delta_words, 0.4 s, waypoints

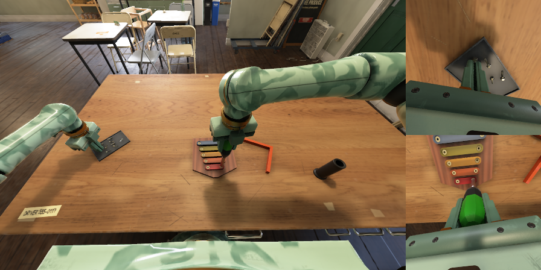R 77 367 230, -1 100 0, 98 1 19, 34. L -467 524 318, 0 100 0, 9 0 100, 3. Base. Camera 543, 0 80 60, 100 0 0

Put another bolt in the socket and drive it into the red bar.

R down 2 tipnear 1 close 34 L up 25 near 1 cw 1 close 2 B500500500
